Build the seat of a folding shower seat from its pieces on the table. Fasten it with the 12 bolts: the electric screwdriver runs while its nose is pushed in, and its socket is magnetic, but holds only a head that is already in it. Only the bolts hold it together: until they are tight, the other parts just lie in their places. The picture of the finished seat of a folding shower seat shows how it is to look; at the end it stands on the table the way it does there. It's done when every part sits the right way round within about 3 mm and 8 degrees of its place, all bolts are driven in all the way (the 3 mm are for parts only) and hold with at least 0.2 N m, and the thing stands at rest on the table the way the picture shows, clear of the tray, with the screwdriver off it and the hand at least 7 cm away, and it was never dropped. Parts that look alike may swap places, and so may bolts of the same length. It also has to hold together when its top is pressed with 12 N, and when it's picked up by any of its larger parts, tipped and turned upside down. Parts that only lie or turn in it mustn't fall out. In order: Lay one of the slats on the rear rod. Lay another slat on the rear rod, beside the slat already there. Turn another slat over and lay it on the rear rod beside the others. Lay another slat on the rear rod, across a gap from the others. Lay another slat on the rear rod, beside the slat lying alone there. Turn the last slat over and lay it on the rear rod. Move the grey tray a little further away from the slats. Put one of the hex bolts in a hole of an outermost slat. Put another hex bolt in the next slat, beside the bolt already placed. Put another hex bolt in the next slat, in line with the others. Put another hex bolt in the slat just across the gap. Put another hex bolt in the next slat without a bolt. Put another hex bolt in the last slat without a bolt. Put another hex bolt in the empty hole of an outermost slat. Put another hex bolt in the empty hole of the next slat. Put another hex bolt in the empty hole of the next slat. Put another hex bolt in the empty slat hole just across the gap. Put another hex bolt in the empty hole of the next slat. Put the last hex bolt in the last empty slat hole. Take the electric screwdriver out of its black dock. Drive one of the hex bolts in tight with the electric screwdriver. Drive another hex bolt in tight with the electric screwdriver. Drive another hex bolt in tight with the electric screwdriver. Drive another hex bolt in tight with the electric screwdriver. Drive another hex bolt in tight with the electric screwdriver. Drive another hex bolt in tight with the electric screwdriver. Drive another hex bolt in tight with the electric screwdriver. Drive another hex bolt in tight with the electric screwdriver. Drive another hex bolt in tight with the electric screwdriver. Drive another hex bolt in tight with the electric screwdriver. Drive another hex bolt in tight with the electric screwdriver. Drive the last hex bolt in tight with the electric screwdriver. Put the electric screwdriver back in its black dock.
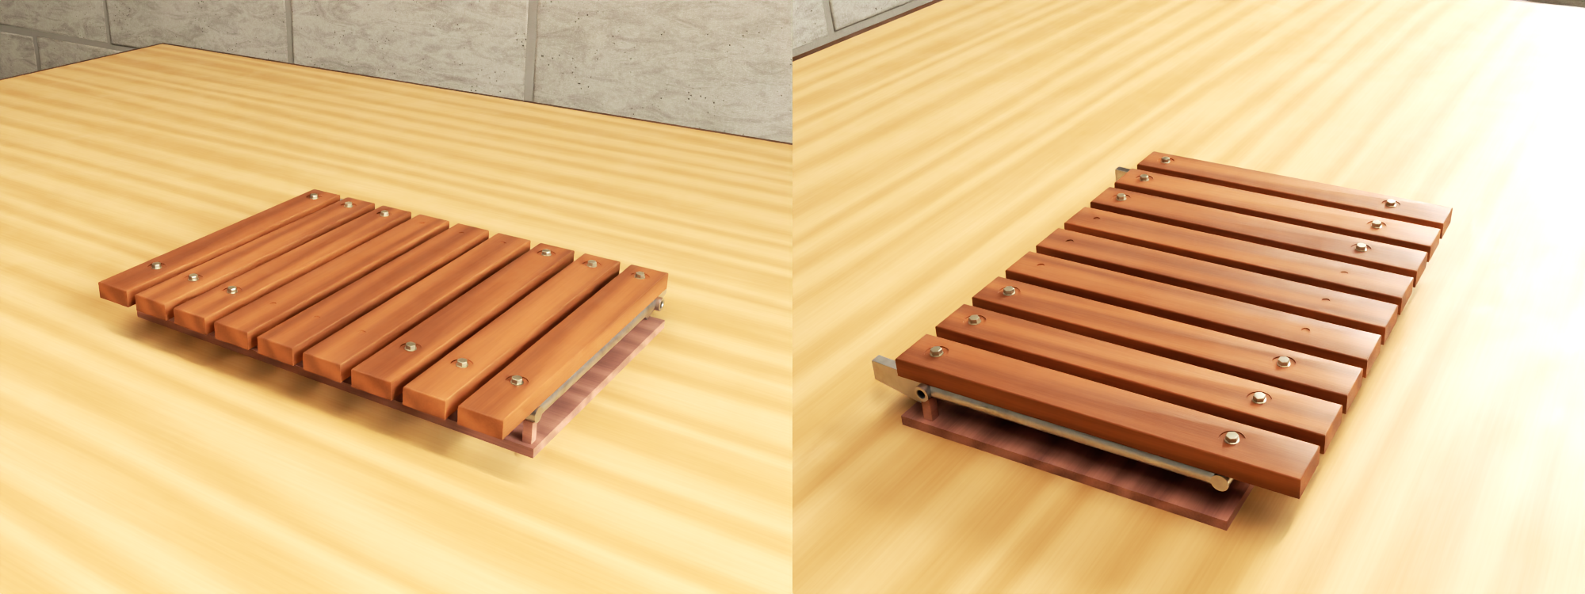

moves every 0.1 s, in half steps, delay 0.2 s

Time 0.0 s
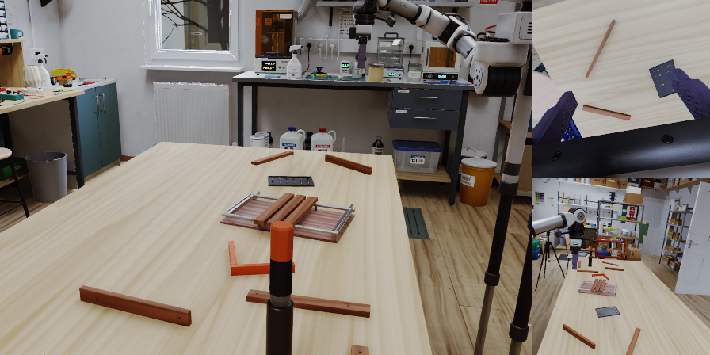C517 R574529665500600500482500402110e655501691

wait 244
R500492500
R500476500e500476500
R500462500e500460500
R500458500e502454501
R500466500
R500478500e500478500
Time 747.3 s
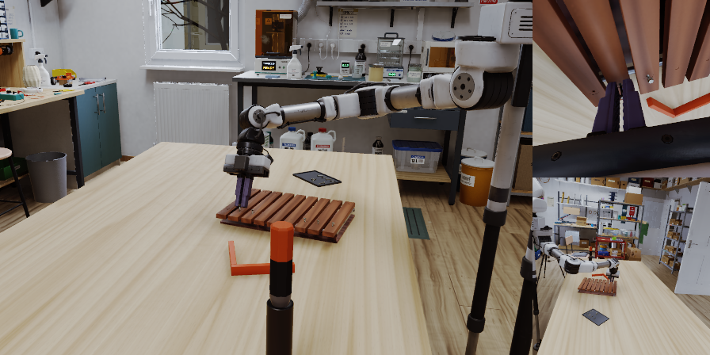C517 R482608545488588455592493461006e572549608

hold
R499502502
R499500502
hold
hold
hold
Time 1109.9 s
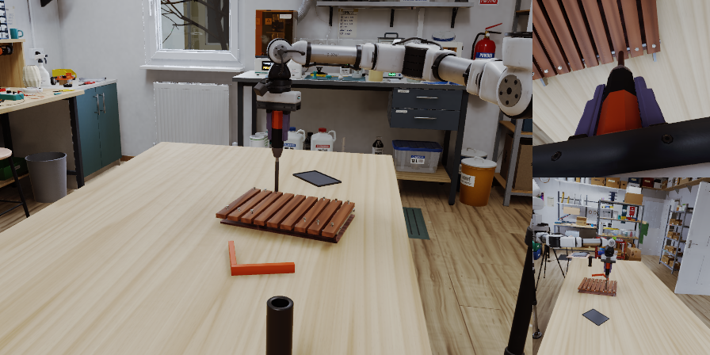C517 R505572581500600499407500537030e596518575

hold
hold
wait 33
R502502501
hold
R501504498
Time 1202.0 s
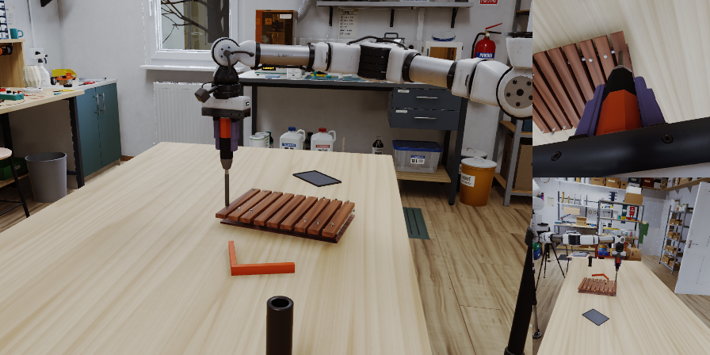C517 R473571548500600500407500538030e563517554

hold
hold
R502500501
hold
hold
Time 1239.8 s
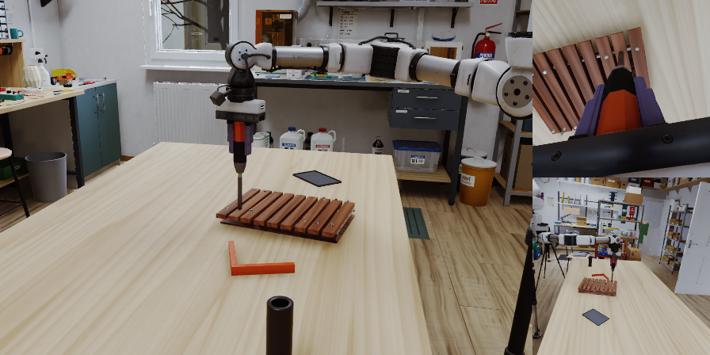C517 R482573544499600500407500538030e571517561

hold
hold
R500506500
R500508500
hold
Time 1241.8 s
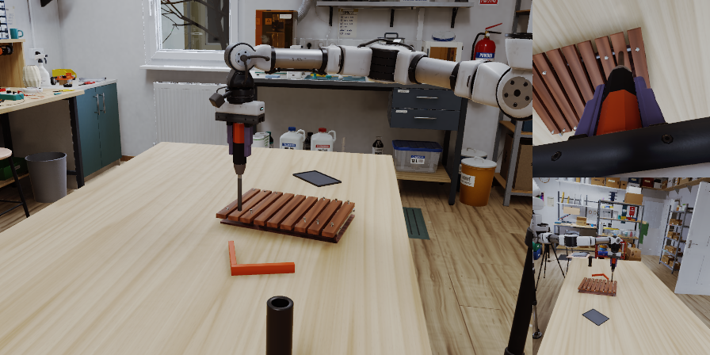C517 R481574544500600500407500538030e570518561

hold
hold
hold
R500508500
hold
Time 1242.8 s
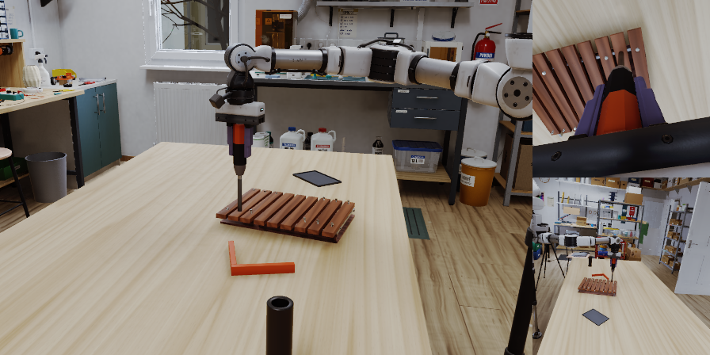C517 R481574544500600500407500538030e570519561

hold
hold
hold
hold
hold
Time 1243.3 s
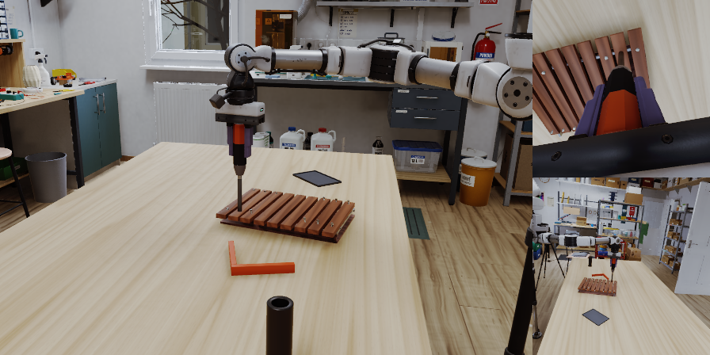C517 R481574544500600500407500538030e570519561

hold
hold
hold
hold
hold
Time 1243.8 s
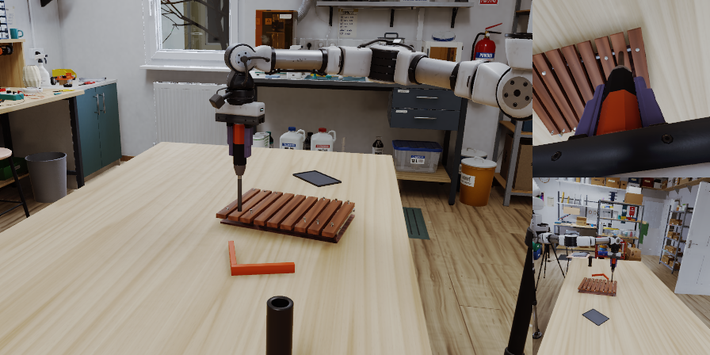C517 R481574544500600500407500538030e570519561

hold
hold
hold
hold
hold
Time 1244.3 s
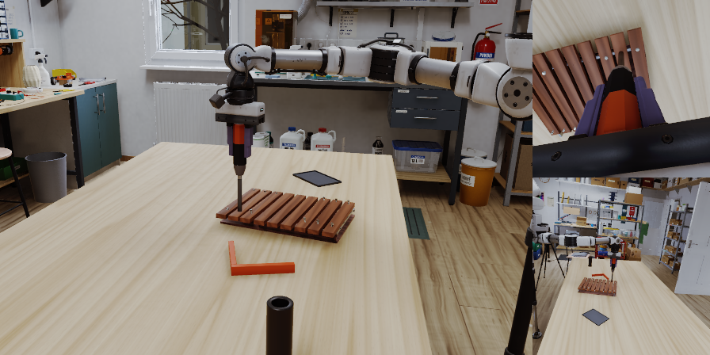C517 R481574544500600500407500538030e570519561

hold
hold
hold
hold
hold
hold
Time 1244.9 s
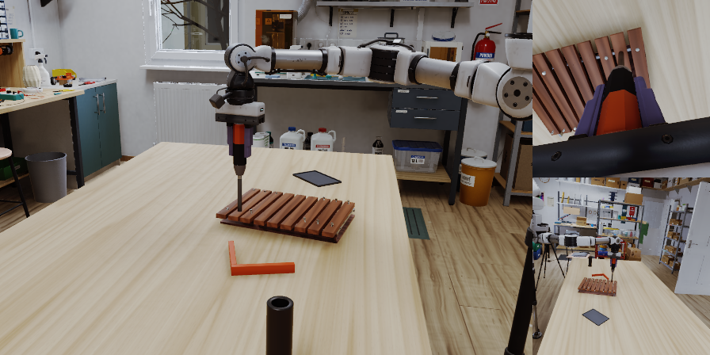C517 R481574544500600500407500538030e570519561

hold
hold
hold
hold
hold
hold
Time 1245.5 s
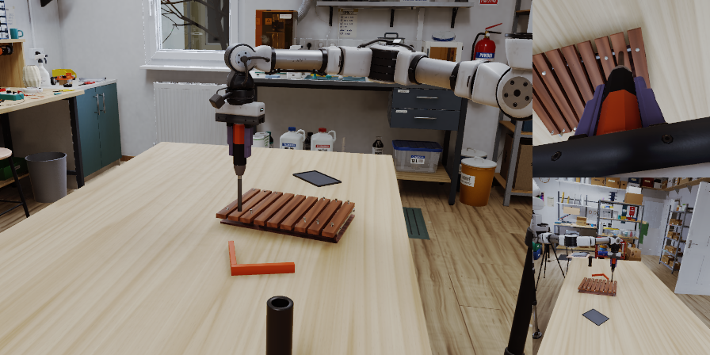C517 R481574544500600500407500538030e570519561

hold
hold
hold
hold
hold
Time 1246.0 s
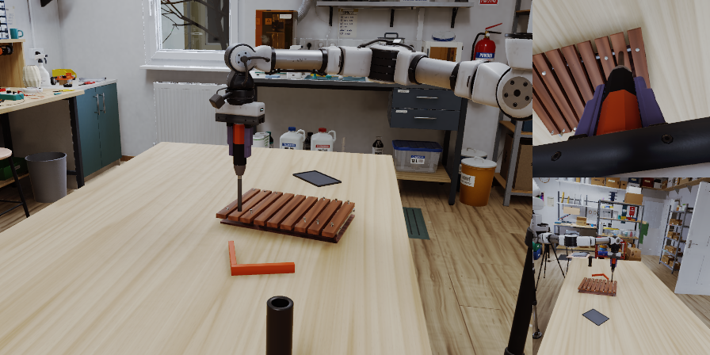C517 R481574544500600500407500538030e570519561

hold
hold
hold
hold
R500504500
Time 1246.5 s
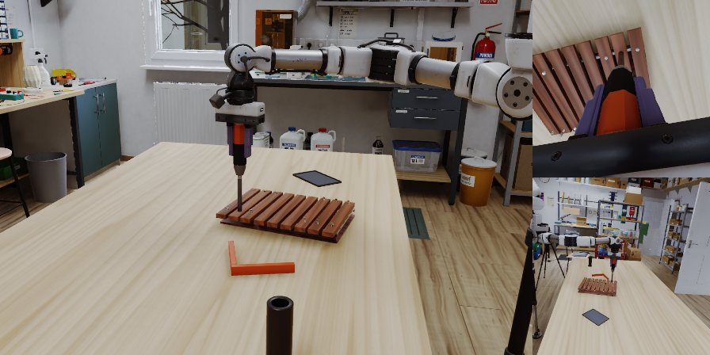C517 R481574544500600500407500538030e570519561

R500500500
R500494500
R503488500
R507478498
R516468495
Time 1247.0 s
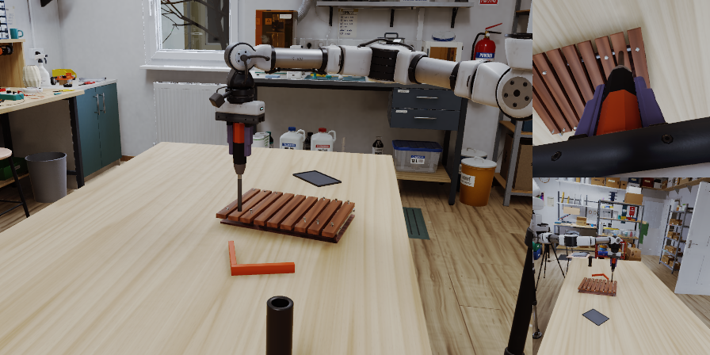C517 R481573544500600500407500538030e571518561

R529466491
R532476494
R530486497
R521492498
hold
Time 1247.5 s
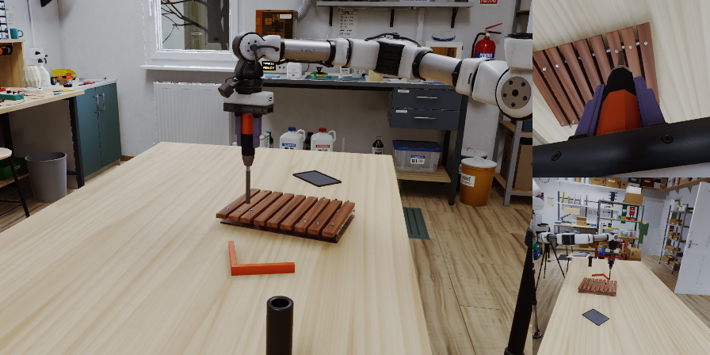C517 R489567543500600500407500538030e576515565

hold
R500498500
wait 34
R500498497
R498500496
R498502496
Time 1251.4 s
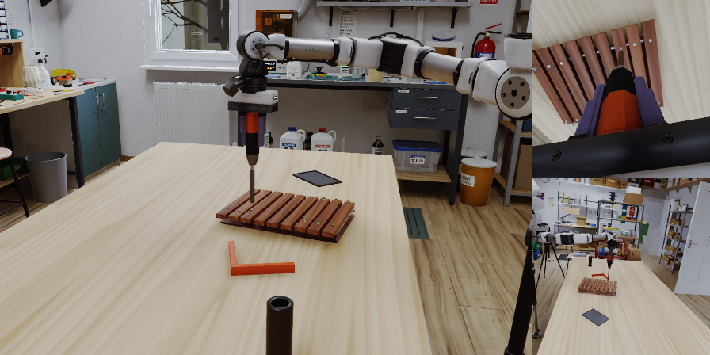C517 R489567543500600500407500538030e577515565

R498504496
R498504496
R500506497
R501508498
R500508500
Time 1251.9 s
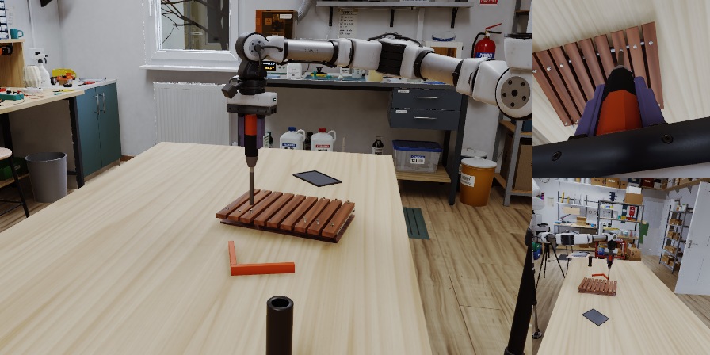C517 R489569542500600500407500538030e576515565

R500508500
R500508500
R500506500
R500504500
hold
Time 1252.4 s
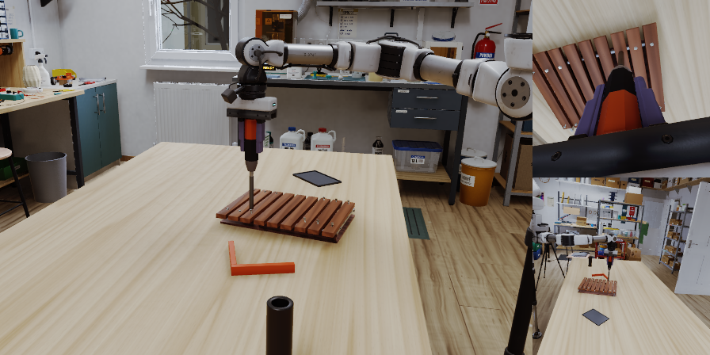C517 R489571541500600500407500538030e576517565

hold
hold
hold
hold
hold
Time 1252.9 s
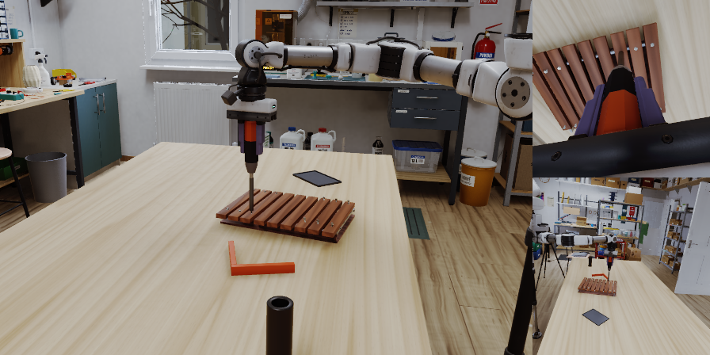C517 R489572541500600500407500538030e576517565

hold
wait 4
R501498498
R504496498
R504496498
hold
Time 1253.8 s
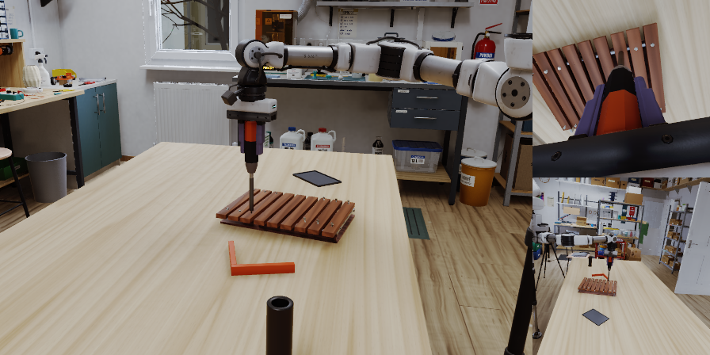C517 R489572541500600500407500538030e576517565

R501498498
hold
R502500497
hold
hold
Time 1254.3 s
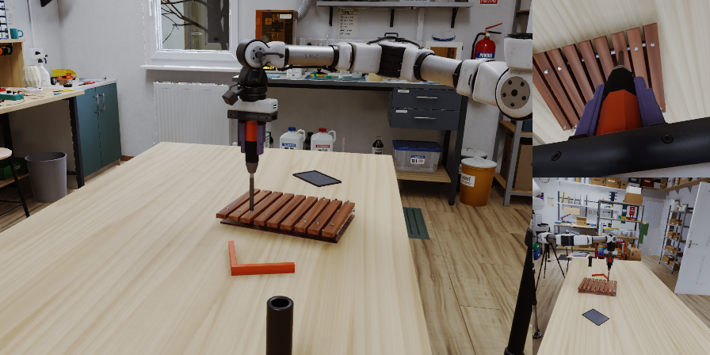C517 R489572541500600500407500538030e576517565

hold
hold
hold
hold
hold
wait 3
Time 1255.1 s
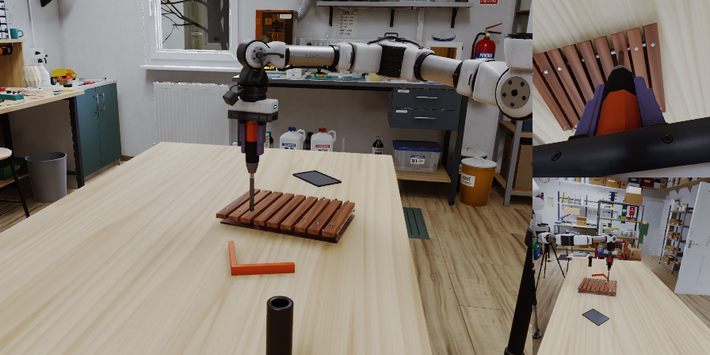C517 R489572541500600501407499538030e577517565

hold
hold
hold
hold
hold
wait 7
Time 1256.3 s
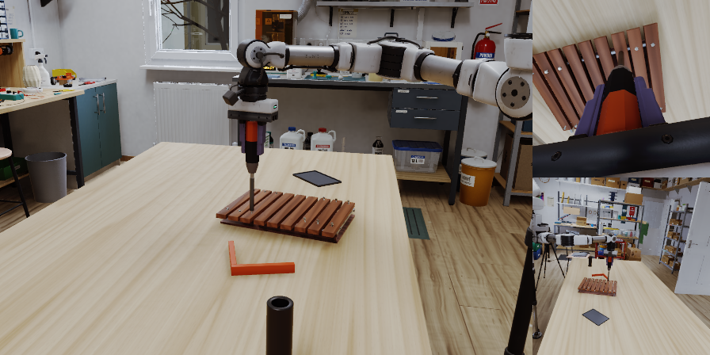C517 R489572541500600501407499538030e576517565

hold
hold
hold
hold
hold
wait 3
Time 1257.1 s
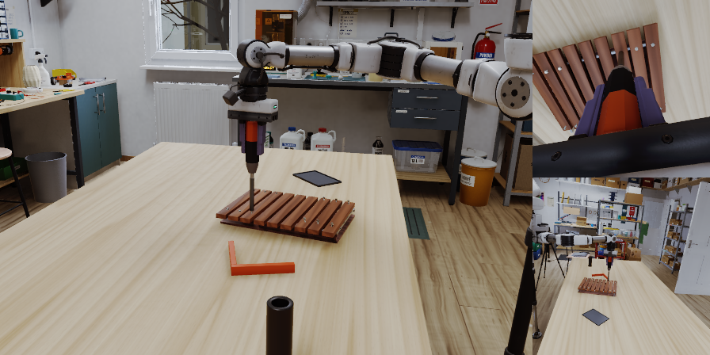C517 R489572541500600501407499538030e577517565

hold
hold
hold
hold
hold
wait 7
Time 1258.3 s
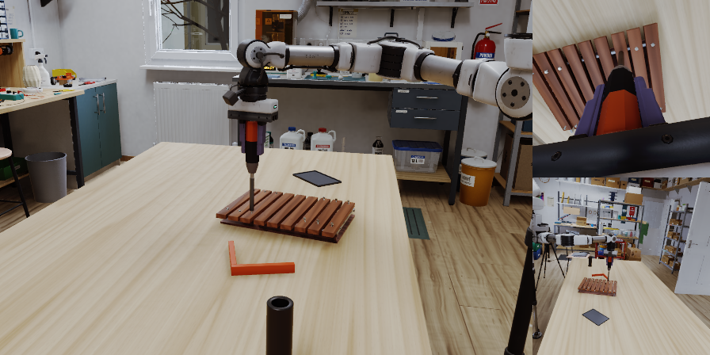C517 R489572541500600501407499538030e577517565

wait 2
R502498501
hold
R502498504
R500498503
R499498502498500499500
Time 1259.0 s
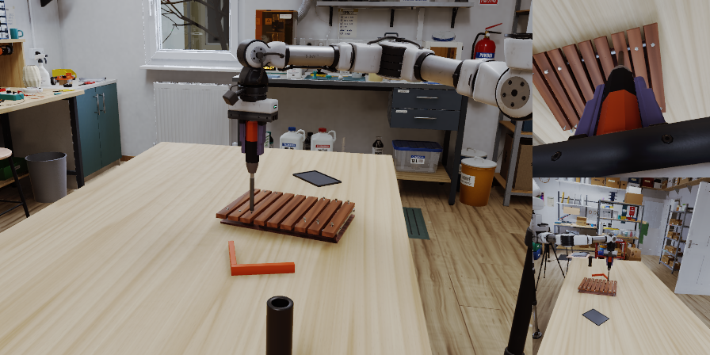C517 R489572541500600500407500538030e577517566

R497498498
R498498496
R501498496
R505498496
R506498499
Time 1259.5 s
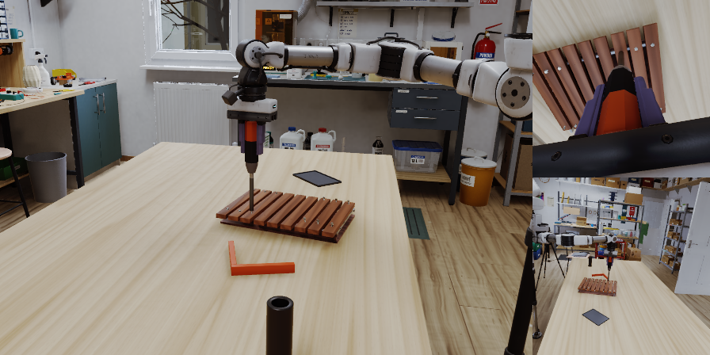C517 R489572541500600500407500538030e576517565

R503498502
R499498502
hold
R498498499
R498500499
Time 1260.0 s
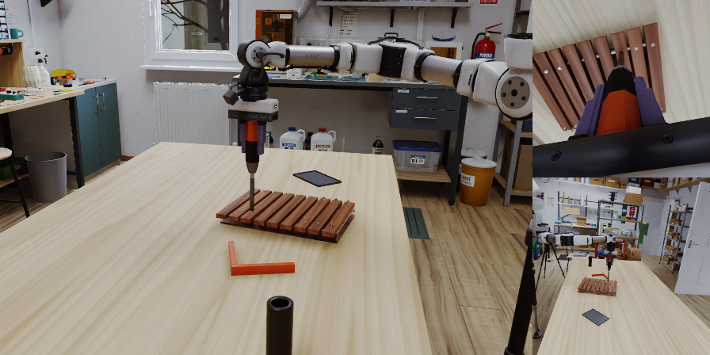C517 R489572541500600500407500538030e577517565

hold
R501498498
hold
hold
hold
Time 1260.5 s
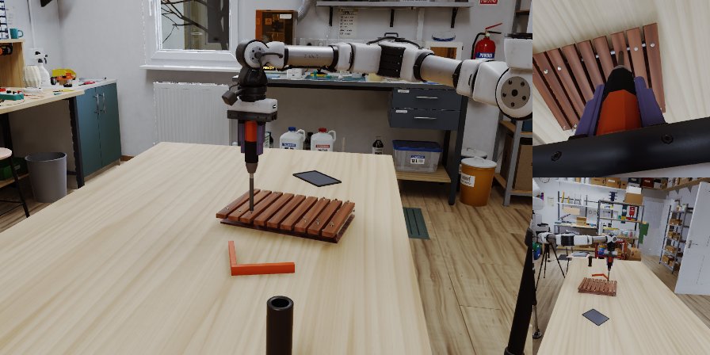C517 R489572541500600500407500538030e576517565

hold
R503500500
R504500498
hold
hold
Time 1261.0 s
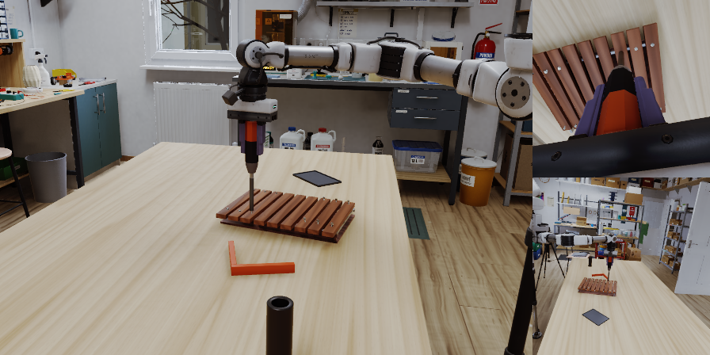C517 R489572541500600500407500538030e577517566

hold
hold
hold
hold
hold
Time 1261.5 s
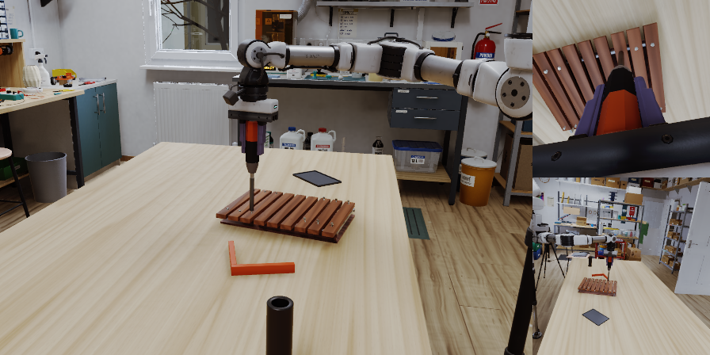C517 R489572541499600500407499538030e577517566

hold
hold
hold
hold
hold
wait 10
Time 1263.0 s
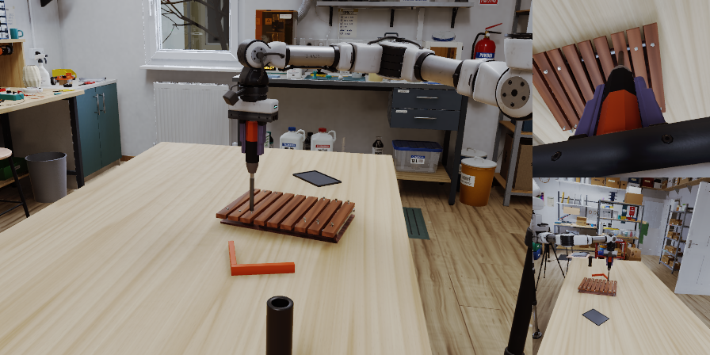C517 R489572541499600500407499538030e577517566

hold
hold
hold
hold
hold
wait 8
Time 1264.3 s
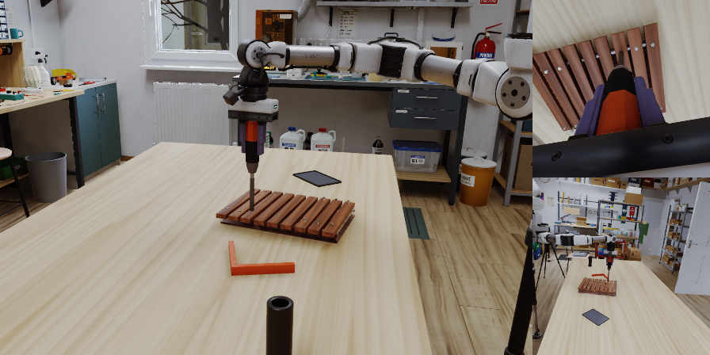C517 R489572541499600500407499538030e577517566

R500500500
R500498503
R499498502
hold
R500498497
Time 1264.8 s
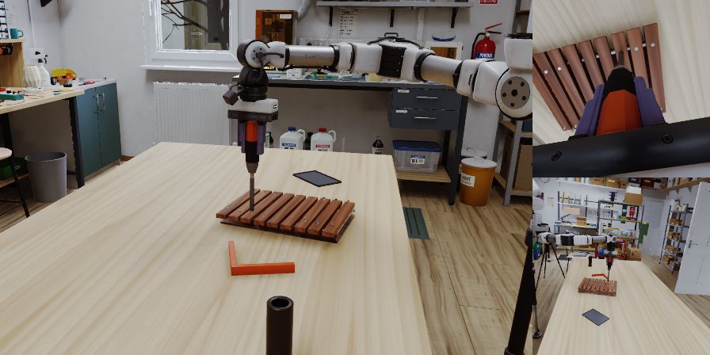C517 R489572541500600500407500538030e577517565

R501500496
hold
R504498498
R504500501
R503500502
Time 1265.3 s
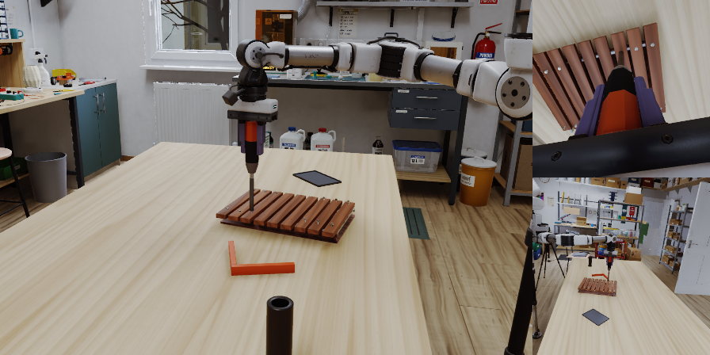C517 R489572541500600500407500538030e577517565

hold
R500500500
R498500499
hold
R501500498
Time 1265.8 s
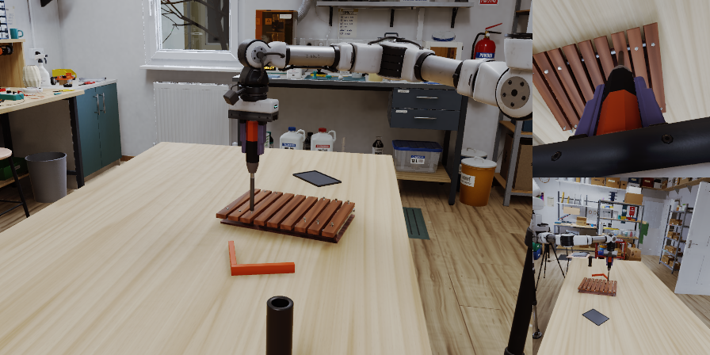C517 R489572541499600500407500538030e577517566

R502500497
hold
R503500500
R502500501
hold
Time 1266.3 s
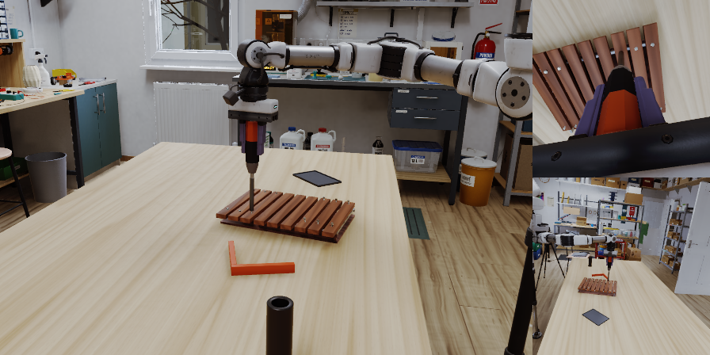C517 R489572541499600500407499538030e577517566

R501500498
hold
hold
hold
hold
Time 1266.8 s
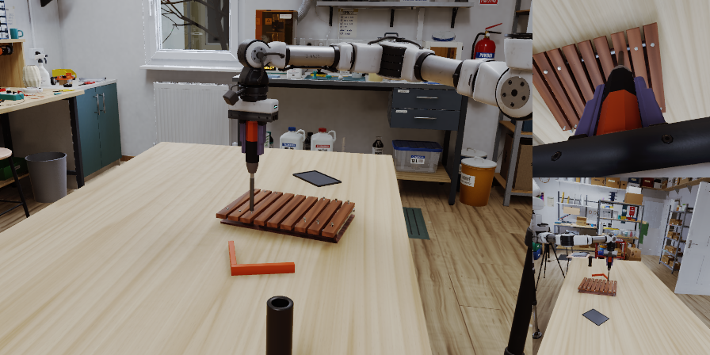C517 R489572541499600500407499538030e577517566

hold
hold
hold
hold
R501500498
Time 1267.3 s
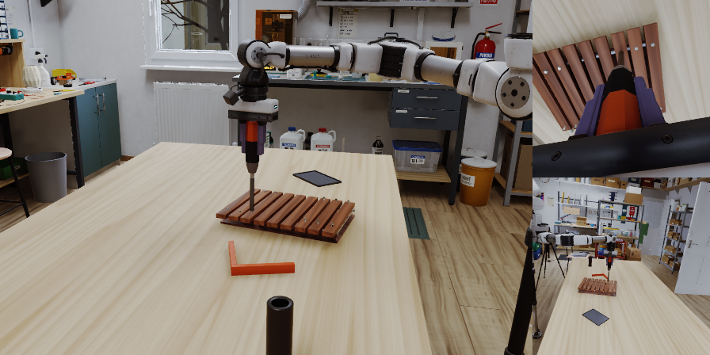C517 R489572541499600500407499538030e577517566

hold
hold
hold
hold
hold
hold
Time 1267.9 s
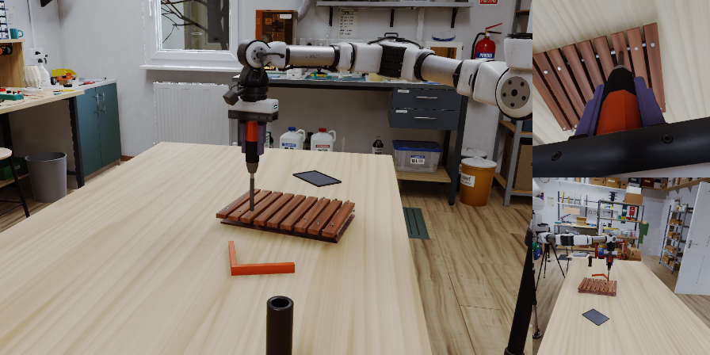C517 R489572541499600500407499538030e577517566

hold
hold
hold
hold
hold
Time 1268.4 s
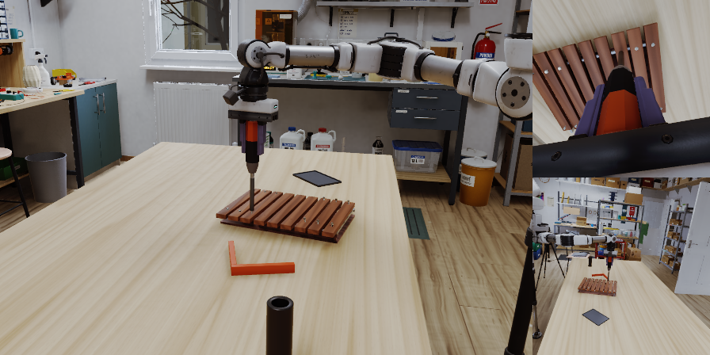C517 R489572541500600500407500538030e577517566

hold
hold
hold
hold
hold
hold
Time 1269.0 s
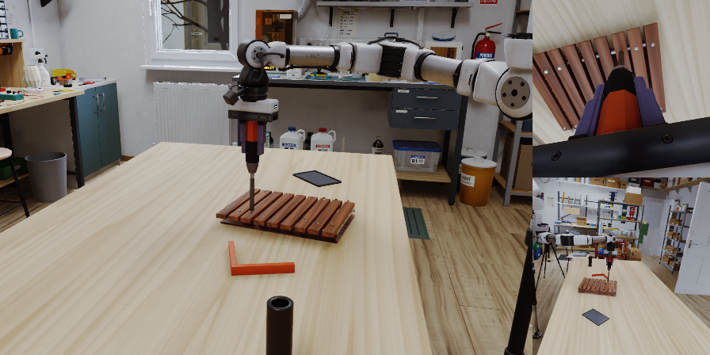C517 R489572541499600500407500538030e577517566

hold
hold
hold
hold
hold
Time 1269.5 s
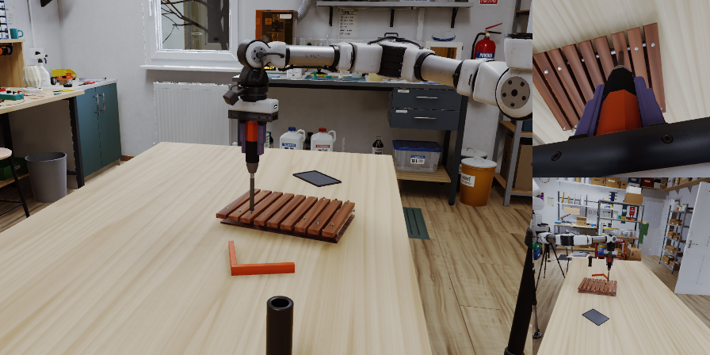C517 R489572541499600500407500538030e577517566

hold
hold
hold
hold
hold
hold
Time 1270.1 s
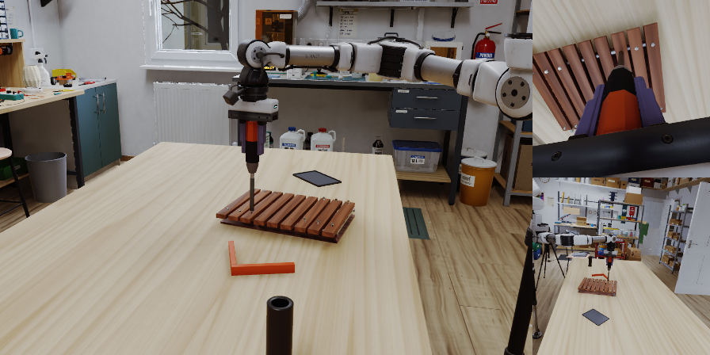C517 R489572541500600500407500538030e577517566

hold
hold
hold
hold
hold
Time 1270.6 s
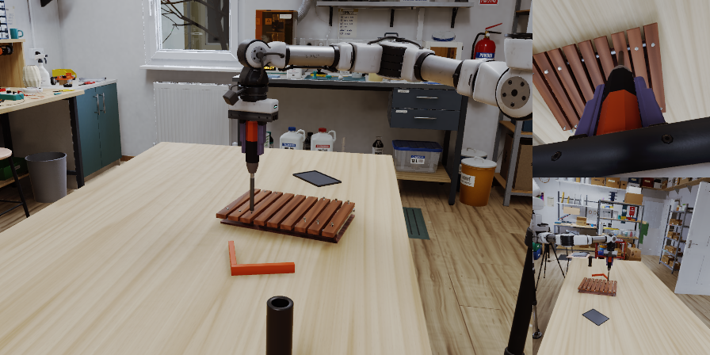C517 R489572541499600500407500538030e577517566

hold
R502498501
R500498503
R498498503
R497498500
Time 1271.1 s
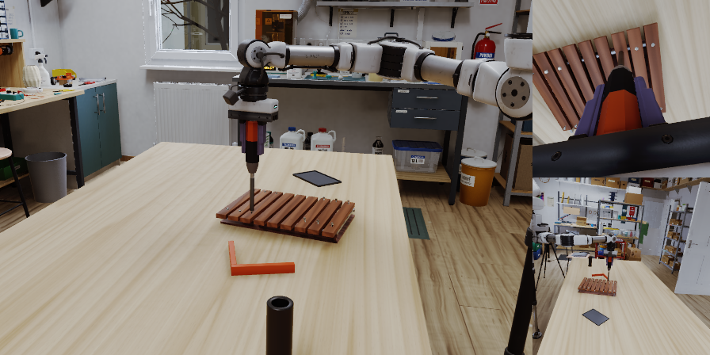C517 R489572541499600500407500538030e577517566

R497498498
R498498496
R502498497
R505498496
R506498499
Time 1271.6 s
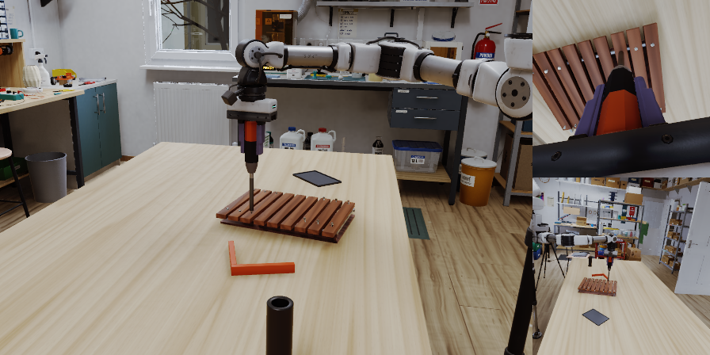C517 R489572541500600500407500538030e576517565

hold
R500500503
R499500502
R498500499
R500500497
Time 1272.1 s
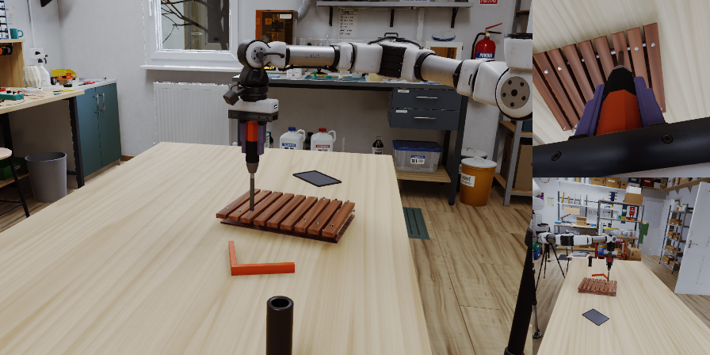C517 R489572541500600499407500538030e577517566

R502500497
hold
R503500500
R503498500
hold
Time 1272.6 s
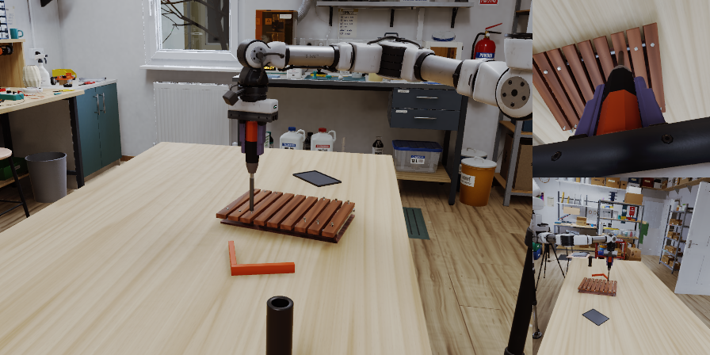C517 R489572541499600500407499538030e577517566

R503498500
R503500500
hold
hold
hold
